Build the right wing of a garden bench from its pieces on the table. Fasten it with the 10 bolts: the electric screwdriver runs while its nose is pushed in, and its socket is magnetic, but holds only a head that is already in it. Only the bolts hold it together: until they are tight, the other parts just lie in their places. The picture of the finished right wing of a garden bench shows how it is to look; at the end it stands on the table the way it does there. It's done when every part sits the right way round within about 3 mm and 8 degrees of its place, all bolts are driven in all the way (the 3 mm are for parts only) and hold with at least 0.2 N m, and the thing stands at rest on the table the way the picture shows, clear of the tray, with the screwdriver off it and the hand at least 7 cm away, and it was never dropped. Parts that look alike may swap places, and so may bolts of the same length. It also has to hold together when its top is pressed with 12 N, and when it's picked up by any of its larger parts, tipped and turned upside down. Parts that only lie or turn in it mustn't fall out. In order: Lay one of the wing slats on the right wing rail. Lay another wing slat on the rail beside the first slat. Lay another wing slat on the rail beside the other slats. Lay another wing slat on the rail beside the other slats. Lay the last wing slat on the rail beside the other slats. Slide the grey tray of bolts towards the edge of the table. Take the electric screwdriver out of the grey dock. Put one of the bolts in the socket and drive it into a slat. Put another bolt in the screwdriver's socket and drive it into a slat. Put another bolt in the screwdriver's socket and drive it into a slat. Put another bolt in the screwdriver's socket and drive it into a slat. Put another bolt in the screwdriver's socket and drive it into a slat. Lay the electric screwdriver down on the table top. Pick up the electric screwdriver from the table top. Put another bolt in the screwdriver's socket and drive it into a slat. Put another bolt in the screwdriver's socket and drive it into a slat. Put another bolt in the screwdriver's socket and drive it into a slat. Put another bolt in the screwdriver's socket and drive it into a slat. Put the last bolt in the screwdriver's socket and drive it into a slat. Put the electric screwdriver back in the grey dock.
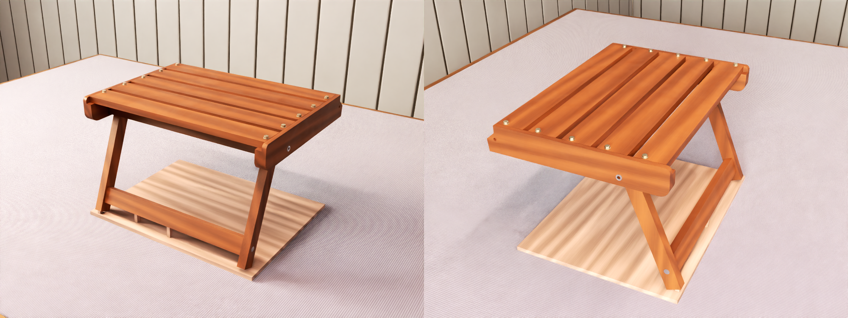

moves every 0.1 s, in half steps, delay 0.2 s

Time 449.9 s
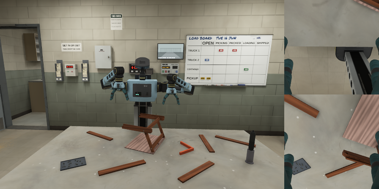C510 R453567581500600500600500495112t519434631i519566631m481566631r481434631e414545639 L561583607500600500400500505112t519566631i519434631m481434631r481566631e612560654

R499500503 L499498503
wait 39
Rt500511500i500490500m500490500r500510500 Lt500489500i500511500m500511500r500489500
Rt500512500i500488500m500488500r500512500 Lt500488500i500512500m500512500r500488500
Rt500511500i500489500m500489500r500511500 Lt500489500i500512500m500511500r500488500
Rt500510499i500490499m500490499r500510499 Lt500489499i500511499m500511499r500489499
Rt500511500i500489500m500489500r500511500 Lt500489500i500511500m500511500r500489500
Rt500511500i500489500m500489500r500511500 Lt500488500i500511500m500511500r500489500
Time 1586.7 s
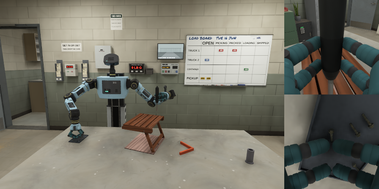C510 R362653577501600498598499519000t519492607i519507606m481507606r481493606e326582644 L531569595434501425425500566021t518519630i519482630m481481630r481519630e527599693

Li501535480m501536479r501464478
Rt500499501i500502502 Li501535480m501536479r501464478
Li501535480m501536479r501464478
Li501535480m501536479r501464478
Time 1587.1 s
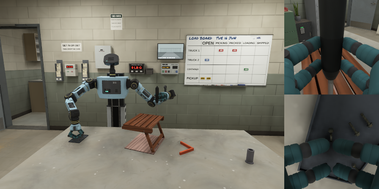C510 R362653577500600500598500519004t519490609i519510609m481510609r481490609e327582644 L531569595434501425425500566021t518519630i519482630m481481630r481519630e527599693

Li501535480m501536479r501464478
Li501535480m501536479r501464478
Li501535480m501536479r501464478
Li501535480m501536479r501464478
Li501535480m501536479r501464478
Lm501536479
Lt501477489
hold
hold
Lt500477490
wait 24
R497500503
R498504505
R498510505500498500500
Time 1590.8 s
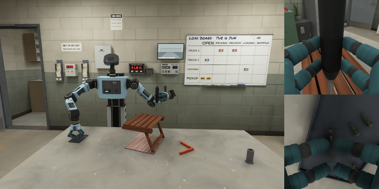C510 R362653577500600500598500519004t519490609i519510609m481510609r481490609e327582644 L531569595434501425425500566021t519519630i519481630m481481630r481519630e527599693

R498514505500496500500
R498516505
R500514504
R500510504
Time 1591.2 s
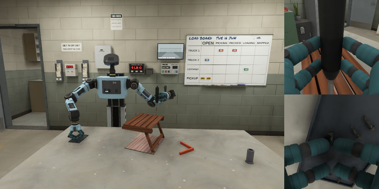C510 R362655578500600500598500520004t519490609i519510609m481510609r481490609e327583644 L531569595434501425425500566021t519519630i519481630m481481630r481519630e527599693

hold
R497504503t500502500i500498500m500498500r500502500
Rt500505500i500495500m500495500r500505500
hold
Ri500497500m500497500r500503500
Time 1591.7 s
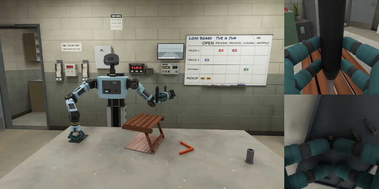C510 R362657578500600500598500520002t519491608i519509609m481509608r481491608e328583644 L531569595434501425425500566021t519519630i519481630m481481630r481519630e527599693

Rt500501499i500497498m500497498r500503498
Rt500502498i500496497m500496497r500504497
hold
Rt500502499i500497499m500496498r500504498
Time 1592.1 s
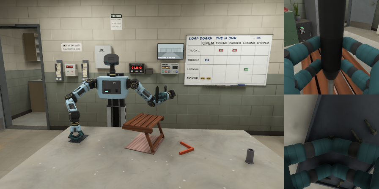C510 R362656578500600500598500520000t519494609i519506609m481506609r481494609e328583644 L531569595434501425425500566021t519519630i519481630m481481630r481519630e527599693

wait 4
R498502501
R498500501
R499498503
R499494503
R497490503
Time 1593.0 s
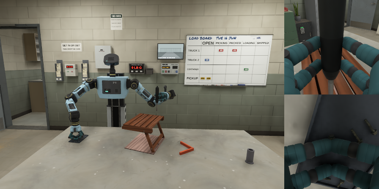C510 R362656578500600500598500520000t519495608i519505608m481506609r481494609e328583644 L531569595434501425425500566021t519519630i519481630m481481630r481519630e527599693

R496488502t500502499i500496498m500495497r500505497
R499488503t500503498i500496497m500494496r500506496
R499490503i500495497
Ri500495496m500493495r500507495
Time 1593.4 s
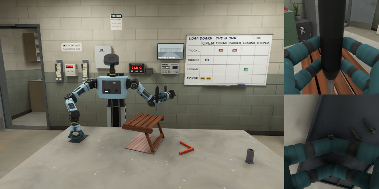C510 R362655578500600500598500520000t519495608i519504608m481506609r481494609e327583644 L531569595434501425425500566021t519519630i519481630m481481630r481519630e527599693

Rt500504497i500494495
hold
Ri500494496
hold
Lt500478490
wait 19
Rt500504498
hold
hold
hold
Ri500494495
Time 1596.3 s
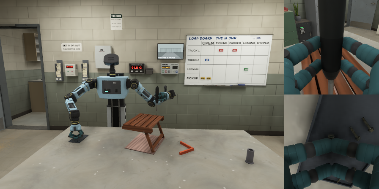C510 R362654578500600500598500520000t519495609i519505609m481506608r481495608e327583644 L531569595434501425425500566021t519519630i519481630m481481630r481519630e527599693

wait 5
R499498503 L493498505
R499492503 L486498508503500501500
R499484503 L470496512508500503500
R499474503 L450496521513502505500
R499466503499504498500 L428496530519504509500
R498462505500510500500 L408498539524506512500
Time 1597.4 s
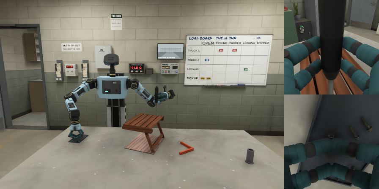C510 R362653578500600500598500520000t519495609i519505609m481506608r481495608e326582644 L528569596434502425425497566021t519519630i519481630m481481630r481519630e526600696

R499466507500518500500 L392502538529506512500
R500474511500526500500 L389510529530506514500e489496546
R501482513500534500500 L389522514531506513500
R502490514502542499500t500503497 L392534495531504513500
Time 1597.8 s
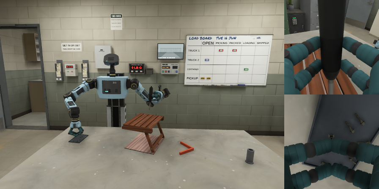C510 R362647579500600500599500514000t519495609i519505609m481506608r481495608e324580645 L512569601432509427427483566021t519519630i519481630m481481630r481519630e523601704

R502494514502546499500 L393544482533504512500
R502496516500546500500 L395550472533502512500
R504496516500546500500 L398554469533502512500
R504496516500546500500 L397556465531502513500
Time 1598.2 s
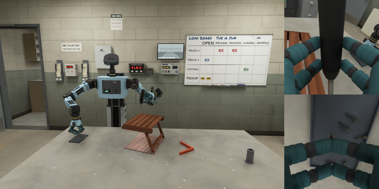C510 R363645581500600500599500489000t519495608i519504608m481506608r481495608e323581646 L494576600429517431431465563021t519519630i519481630m481481630r481519630e524599706

R504496516500546500500 L398558463531502513500
R502496516500546500500 L398558463532500510500
R502496516499548498500e492500506 L398558463534498510500
R502496516499548498500 L398558464534498510500
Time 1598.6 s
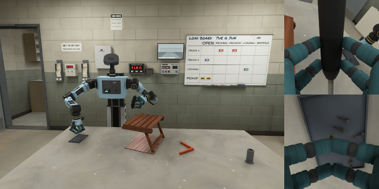C510 R363645583500600500593500462000t519495608i519504608m481506608r481495608e322582648 L476586593427524436435448555021t519519630i519481630m481481630r481519630e529596699

R502496516500546500500 L400558464532498510500
R503496518502546499500 L401558465532496508500t500478491
R505494517502546499500 L402556463534496508500
R503494518500546500500 L402556463534496508500
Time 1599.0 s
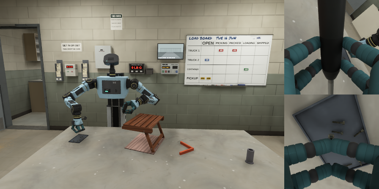C510 R364644586500600500578500438000t519495608i519504608m481506608r481495608e320582649 L458596586425531441438434543021t519519630i519481630m481481630r481519630e531594685

R503496518500546500500 L400556462534496508500
R502496516500546500500 L398556463533496506500
R502496516500548500500 L396556463533494506500
R502496516500548500500 L396554463533494506500
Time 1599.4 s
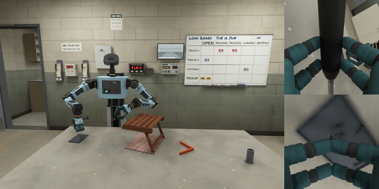C510 R365643588500600500558500419000t519495608i519504608m481506608r481495608e320584651 L442607579425538446442424527021t519519630i519481630m481481630r481519630e521602671

R503496518500546500500 L398556463533492506500
R505496517500546500500 L398556463535492505500
R505496517500546500500 L397556461534492503500
R504496516500546500500 L397556461534490503500
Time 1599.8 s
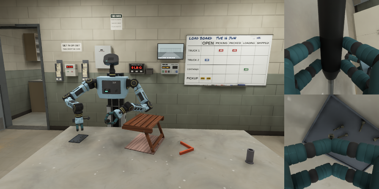C510 R365643591500600500533500406000t519495608i519504608m481506608r481495608e319585652 L424617572425545452444417509021t519519630i519481630m481481630r481519630e505607660

R504494516500546500500 L398556463531490502500
R505496517500546500500 L400554464531490502500
R505494517500546500500 L405552470529492503500
R504494516499546498500e496502506 L418546485525492503500
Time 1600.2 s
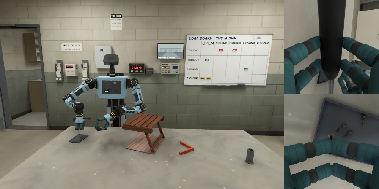C510 R366642593500600500506500400000t519495608i519504608m481506608r481495608e318587654 L406627565426552458447416490021t519519630i519481630m481481630r481519630e487607650

R504496516500546500500 L433538500518494501500
R505496517500548500500 L452526516511496500500
R507496517500548500500 L468516522506498500500
R507494517500546500500 L483510522
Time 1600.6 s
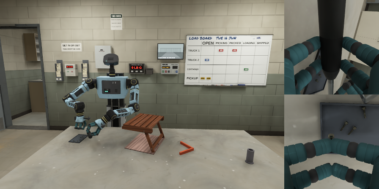C510 R367642595500600500479500402000t519495608i519504608m481506608r481495608e318587655 L392635562426557463449418476021t519519630i519481630m481481630r481519630e475605646

R507494517500546500500 L492506516
R506496515500546500500
R504496516500546500500 L499500507
R505496517500546500500
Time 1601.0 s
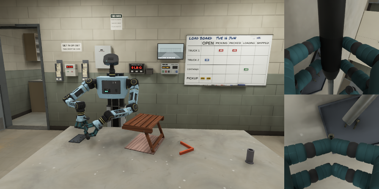C510 R367641598500600500455500410000t519495608i519504608m481506608r481495608e318589656 L389637565426558464449418474021t519519630i519481630m481481630r481519630e474606647

R505496517500546500500
R505496517500548500500
R506496515500546500500
R507496512501542502500
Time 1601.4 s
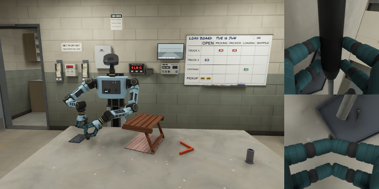C510 R368641600500600500430500429000t519495608i519504608m481506608r481495608e318591659 L388638565427558464449418474021t519519630i519481630m481481630r481519630e474606648

R509496507501538502500
R511496500500530500500
R511496495500522500500
R510496492 Lm500537478
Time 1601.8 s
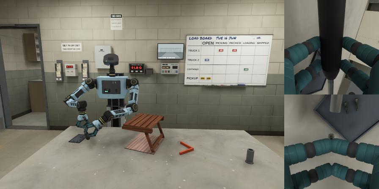C510 R369640602500600500414500448000t519495608i519504608m481506608r481495608e319592659 L388638565427558464449418474021t519519630i519481630m481481630r481519630e474606648

R508498492
hold
hold
hold
